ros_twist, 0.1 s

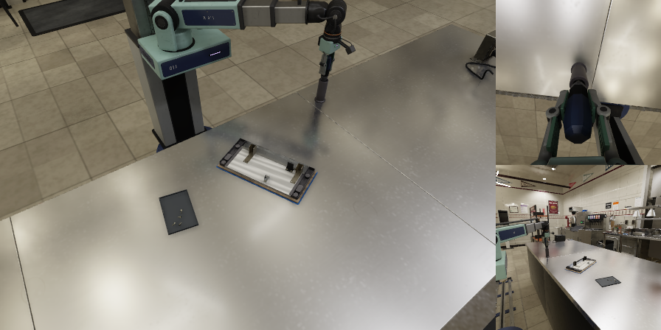R 539 434 914, 1 0 -100, 19 -98 0, 30. Base. Camera 1359 -471 1647, -56 36 -74, 55 84 -1

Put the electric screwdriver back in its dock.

twist: {linear: {x: 0.000, y: 0.000, z: -0.022}, angular: {x: 0.00, y: 0.00, z: 0.00}}
gripper: {position: 0.001}
cmd_vel: {linear: {x: 0.000, y: 0.000}, angular: {z: 0.00}}
